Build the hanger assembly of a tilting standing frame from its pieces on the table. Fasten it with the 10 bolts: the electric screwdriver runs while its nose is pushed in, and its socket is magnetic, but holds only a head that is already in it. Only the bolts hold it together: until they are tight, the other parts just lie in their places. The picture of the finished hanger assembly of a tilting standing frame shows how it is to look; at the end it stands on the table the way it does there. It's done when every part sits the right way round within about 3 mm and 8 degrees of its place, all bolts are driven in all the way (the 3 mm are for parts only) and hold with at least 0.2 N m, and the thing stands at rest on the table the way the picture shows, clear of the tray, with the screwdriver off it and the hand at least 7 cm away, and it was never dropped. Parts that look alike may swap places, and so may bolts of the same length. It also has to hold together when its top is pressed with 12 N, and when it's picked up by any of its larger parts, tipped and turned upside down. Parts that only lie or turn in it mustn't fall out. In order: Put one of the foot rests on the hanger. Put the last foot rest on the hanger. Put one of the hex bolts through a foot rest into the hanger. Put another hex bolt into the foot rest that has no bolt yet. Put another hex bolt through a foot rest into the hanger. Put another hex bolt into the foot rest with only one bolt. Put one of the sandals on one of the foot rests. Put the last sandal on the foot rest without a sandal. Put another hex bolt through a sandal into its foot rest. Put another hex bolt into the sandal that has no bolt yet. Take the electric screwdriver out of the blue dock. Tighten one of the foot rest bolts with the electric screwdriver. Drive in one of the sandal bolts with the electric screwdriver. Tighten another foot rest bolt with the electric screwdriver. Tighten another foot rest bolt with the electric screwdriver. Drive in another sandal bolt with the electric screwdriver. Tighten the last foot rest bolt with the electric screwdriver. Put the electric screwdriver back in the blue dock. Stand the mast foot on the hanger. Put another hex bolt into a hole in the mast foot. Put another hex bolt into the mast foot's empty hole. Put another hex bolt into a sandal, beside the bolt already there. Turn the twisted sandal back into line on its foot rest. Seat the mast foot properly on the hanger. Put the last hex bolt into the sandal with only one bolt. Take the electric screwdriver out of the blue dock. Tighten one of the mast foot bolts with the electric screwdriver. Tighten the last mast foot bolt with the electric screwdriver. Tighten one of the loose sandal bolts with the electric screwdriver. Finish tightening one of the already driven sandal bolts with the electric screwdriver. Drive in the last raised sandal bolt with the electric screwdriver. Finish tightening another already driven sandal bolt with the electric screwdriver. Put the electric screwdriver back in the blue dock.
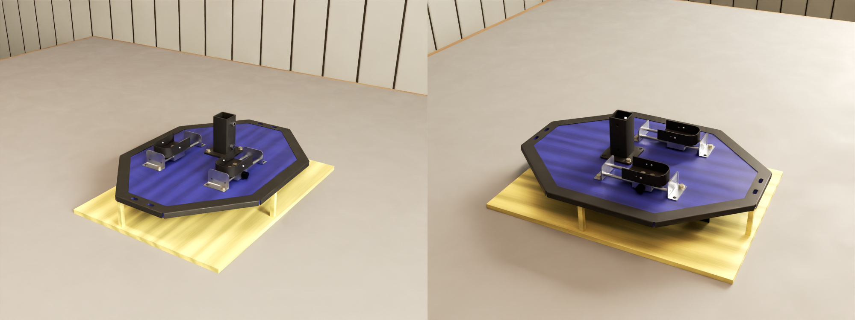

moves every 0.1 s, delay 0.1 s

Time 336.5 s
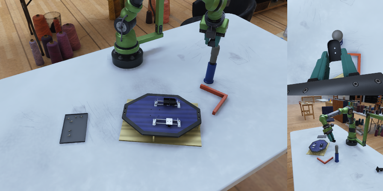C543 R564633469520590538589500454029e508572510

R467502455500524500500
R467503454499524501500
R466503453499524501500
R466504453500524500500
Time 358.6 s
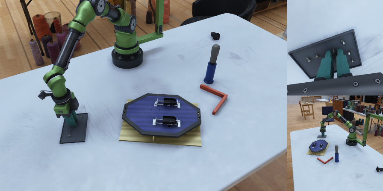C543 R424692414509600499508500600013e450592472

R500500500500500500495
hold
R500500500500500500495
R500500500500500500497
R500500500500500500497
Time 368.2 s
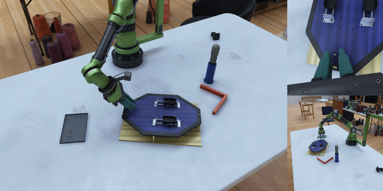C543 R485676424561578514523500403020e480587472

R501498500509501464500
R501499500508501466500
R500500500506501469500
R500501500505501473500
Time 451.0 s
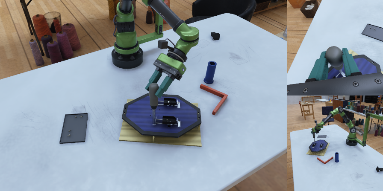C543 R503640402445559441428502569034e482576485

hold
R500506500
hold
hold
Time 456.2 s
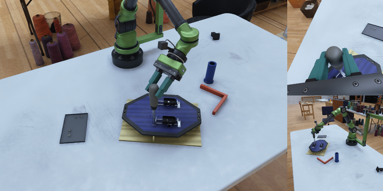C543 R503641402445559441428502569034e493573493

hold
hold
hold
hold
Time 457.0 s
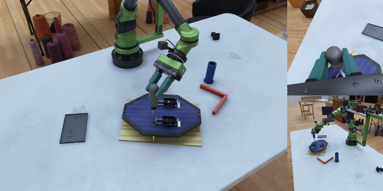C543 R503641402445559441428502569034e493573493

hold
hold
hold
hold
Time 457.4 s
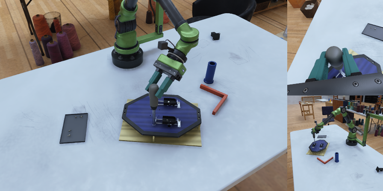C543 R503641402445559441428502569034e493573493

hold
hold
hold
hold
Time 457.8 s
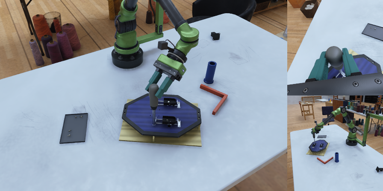C543 R503641402445559441428502569034e493573493

hold
hold
hold
hold
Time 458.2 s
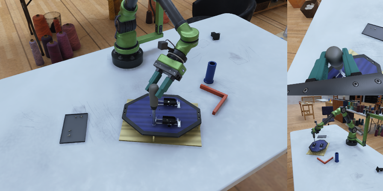C543 R503641402445559441428502569034e493573493

hold
R500503500
R500495501
R502486501
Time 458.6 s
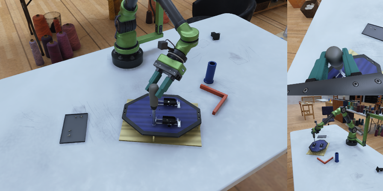C543 R503640402445559441428502569034e493573493

R507480501
R515477501500500500500
R529483502500499500500
R533491502500500501500
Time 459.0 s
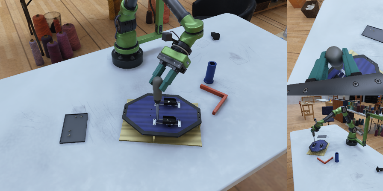C543 R508633403445559441428502569034e494572495

R525501501
R513507500500500501500
R505506500
hold
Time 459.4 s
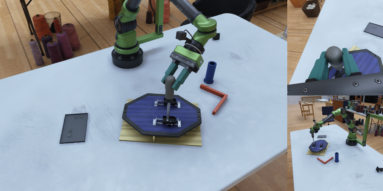C543 R517634403444559441428501569034e499576492

hold
hold
hold
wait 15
R500502501
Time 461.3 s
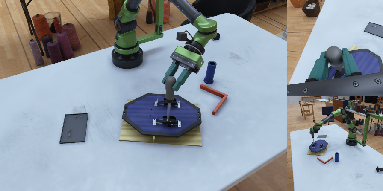C543 R517634403445559441428501569034e500576492

R500504501
R500504500
R499503500
hold
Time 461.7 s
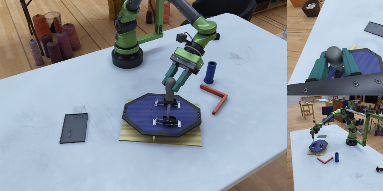C543 R517635403445559441428501569034e500576492

R499500500
R500500499
R501500498
R502500498
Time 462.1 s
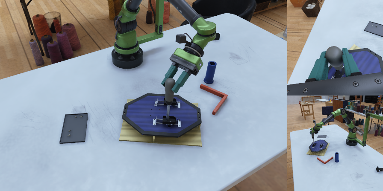C543 R517636403444559441428501569034e500576492

R503500500
R503500501
R503501502
R501501503
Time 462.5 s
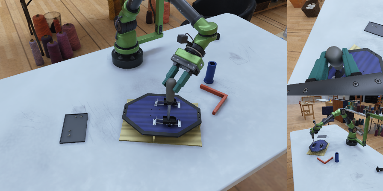C543 R518636403444559441428500569034e500577491

R499500503
R499500502
R498500501
R497500500
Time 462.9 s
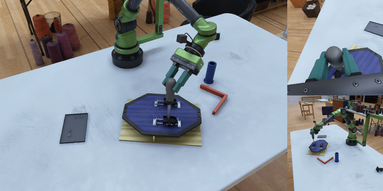C543 R517636404444558441428501569034e500576492

R498500499
R501500499
R503500500
hold
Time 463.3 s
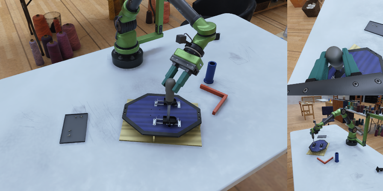C543 R517636404445559441428501569034e500576492

R500500500
hold
hold
hold
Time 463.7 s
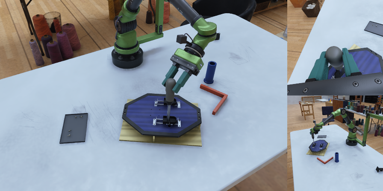C543 R517636404444559441428501569034e500576492

hold
hold
hold
hold
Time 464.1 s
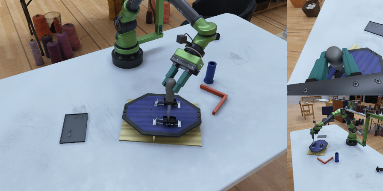C543 R517636404444559441428501569034e500576492

R500502501
R501505501
R501507501
hold
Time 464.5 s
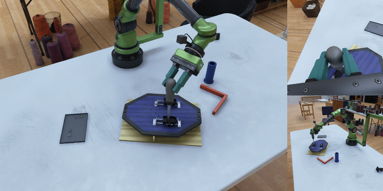C543 R517637404444558441428501569034e500576492

hold
hold
R500505500
hold
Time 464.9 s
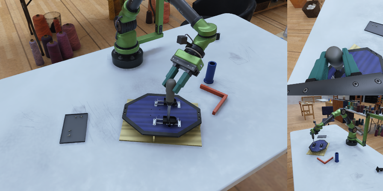C543 R517637404444558441428501569034e501577492

hold
hold
hold
R500505500
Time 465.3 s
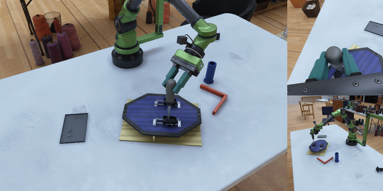C543 R517637404444558441428501569034e501577492

hold
hold
hold
hold
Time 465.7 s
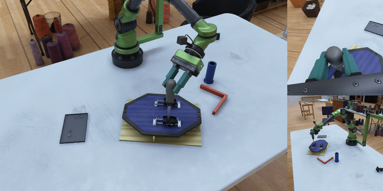C543 R517637404444558441428501569034e501577492

R500505501
hold
R500503500
R500500499
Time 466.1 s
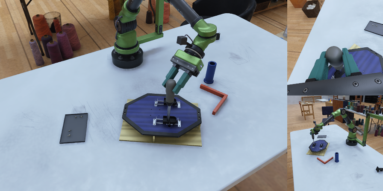C543 R517637404444558441428501569034e501577492

R499498500
hold
hold
hold
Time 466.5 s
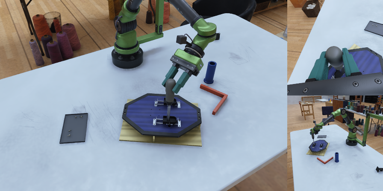C543 R517637404444559441428501569034e500576492

hold
hold
hold
R500500500
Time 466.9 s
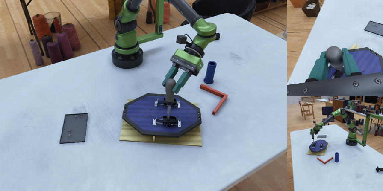C543 R517637404444559441428501569034e500576492

R500502500
R501505501
R501507501
hold
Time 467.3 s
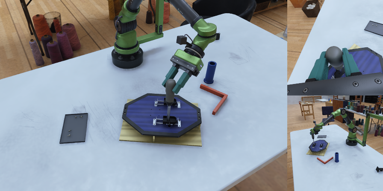C543 R517637404444558441428501569034e500577492

hold
hold
R500505500
hold
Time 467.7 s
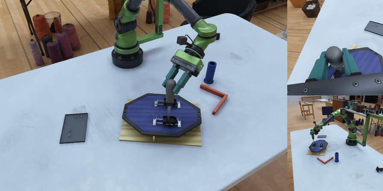C543 R517637404444558441428501569034e501577492

hold
R500505500
R499504500
R499500500
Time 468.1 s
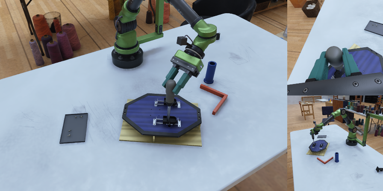C543 R517638404444558441428501569034e501577492

R499498501
hold
R500501500
hold
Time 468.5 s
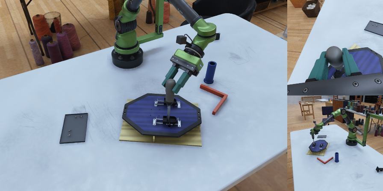C543 R517637404444558441428501569034e500576492

hold
hold
hold
hold
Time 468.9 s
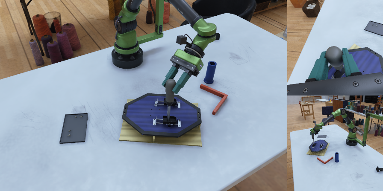C543 R517637404444558441428501569034e500576492

hold
hold
hold
hold
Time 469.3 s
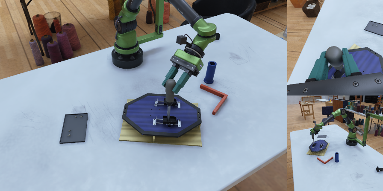C543 R517637404444558441428501569034e500576492

hold
hold
hold
hold
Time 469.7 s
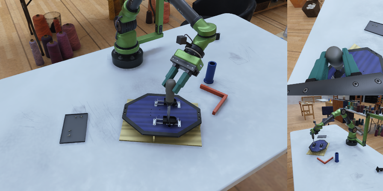C543 R517637404444558441428501569034e500576492

hold
hold
hold
hold
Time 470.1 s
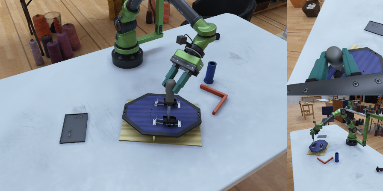C543 R517637404444558441428501569034e500576492

hold
hold
R500498501
R500490501
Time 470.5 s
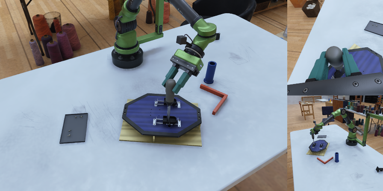C543 R517637404444558441428501569034e500576492

R502481501
R507479501
R514486502500500501500
R525499503499500503500
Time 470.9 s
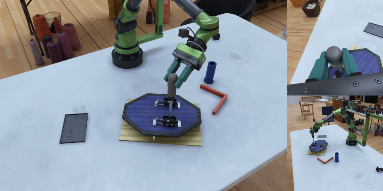C543 R519631404444559442428501569034e500576493

R532510504499500503500
R525515503
R513514501
R504508500
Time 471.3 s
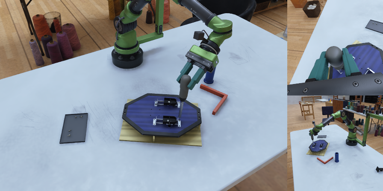C543 R530635406443557441428499569034e508581491

hold
hold
R500499500500500501500
hold
hold
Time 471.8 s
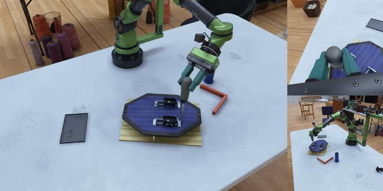C543 R530636406443557441428498569034e509582490

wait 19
R500501500
R499503499
R498504499
R498504499
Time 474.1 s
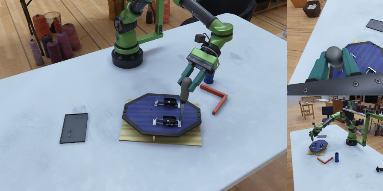C543 R530637405442557441428498569034e509582490

R499503499
R500502499
hold
R501501501
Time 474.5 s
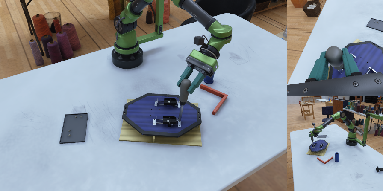C543 R530638405442557441428498569034e509582490

hold
R500501501
R499501501
hold
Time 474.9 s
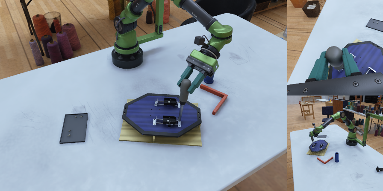C543 R530638406442557441428498569034e509582490

R499501500
R499501499
hold
R500501498
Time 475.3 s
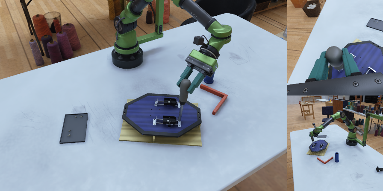C543 R530639406442557441428498569034e509582490

hold
R501501498
R500500499
R500500500
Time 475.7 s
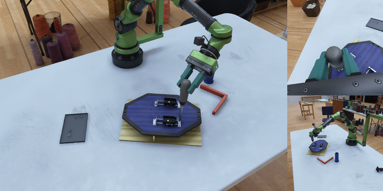C543 R530639405442557442428497569034e509583490

hold
hold
R500501500
hold
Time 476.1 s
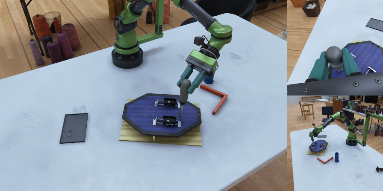C543 R530639406442557442428498569034e509582490

R500502499
hold
hold
hold
hold
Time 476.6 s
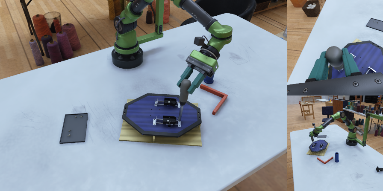C543 R530639405442557442428498569034e509582490

hold
R500500499
R499499499
R499499500
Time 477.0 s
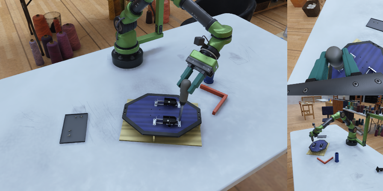C543 R530639405442557442428498569034e509582490

R499499501
R500499501
R500500501
R501500500e498501497
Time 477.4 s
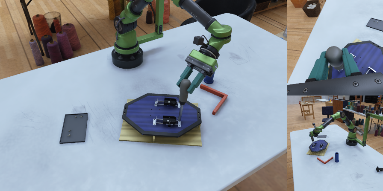C543 R530639406442557441428498569034e509582490

R502500499
R502500498
R500500497
hold
